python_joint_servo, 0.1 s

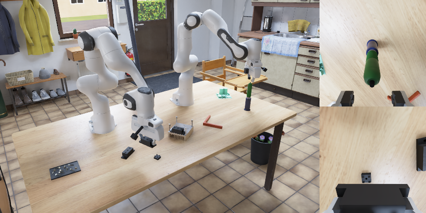R joints -17 12 23 138 -9 32 -94, 555 -305 137, 0 0 -100, -96 -29 0, 66. L joints -18 -4 -18 137 -2 47 25, 453 647 248, 0 0 -100, 87 -50 0, 49. Camera 1548 -870 845, -76 50 -41, 56 83 -3
right.servo_j([-0.305, 0.206, 0.402, 2.400, -0.160, 0.565, -1.637])
right.gripper.move(0.066)
left.servo_j([-0.307, -0.072, -0.321, 2.384, -0.029, 0.826, 0.437])
left.gripper.move(0.049)

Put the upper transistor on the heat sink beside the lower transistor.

right.servo_j([-0.252, 0.158, 0.454, 2.433, -0.128, 0.578, -1.583])
right.gripper.move(0.056)
